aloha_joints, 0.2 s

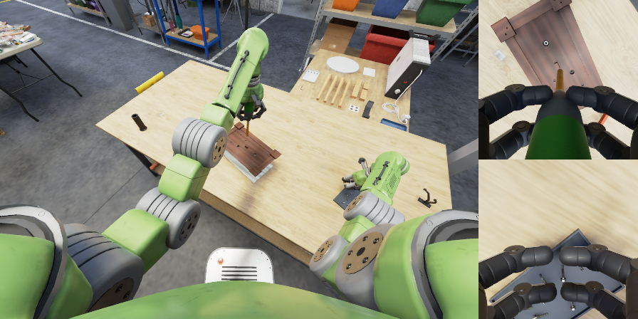R joints 46 9 60 13 32 -93 69, 454 -553 36, 11 0 -99, 3 -100 0, 4, tips 19 -11 128, 18 9 127, -18 9 128, -18 -9 127. L joints -23 47 55 10 57 -144 5, 615 -35 336, 0 -1 -100, -25 97 -1, 10, tips 19 13 129, 18 -13 130, -18 -10 130, -18 12 130. Torso joints 732. Base. Camera 105 -2 806, 54 1 -84, 1 -100 0
[-0.410, 0.817, 0.954, 0.171, 0.994, -2.514, 0.092, 0.08, 0.019, 0.013, 0.129, 0.018, -0.013, 0.130, -0.018, -0.010, 0.130, -0.018, 0.012, 0.130, 0.801, 0.161, 1.047, 0.221, 0.566, -1.616, 1.212, 0.03, 0.019, -0.011, 0.128, 0.018, 0.009, 0.127, -0.018, 0.009, 0.128, -0.018, -0.009, 0.127, 0.732, 0.000, 0.000, 0.000]

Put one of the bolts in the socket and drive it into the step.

[-0.491, 0.840, 0.930, 0.181, 1.010, -2.531, 0.126, 0.00, 0.018, 0.000, 0.120, 0.018, 0.012, 0.112, -0.018, 0.012, 0.112, -0.018, -0.012, 0.112, 0.814, 0.168, 1.033, 0.206, 0.550, -1.578, 1.252, 0.12, 0.019, -0.016, 0.130, 0.018, 0.015, 0.131, -0.018, 0.016, 0.131, -0.018, -0.016, 0.131, 0.731, 0.000, 0.000, 0.000]
